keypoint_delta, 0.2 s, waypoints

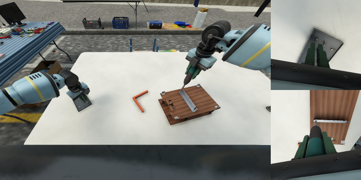R 299 358 391, 1 100 1, 50 0 -86, 33. L -348 564 361, 0 100 0, -59 0 -80, 7. Base. Camera 604, 0 78 62, 100 0 0

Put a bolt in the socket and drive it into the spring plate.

R501500500514500472482500527 L499500500500500496505500503 B500500500
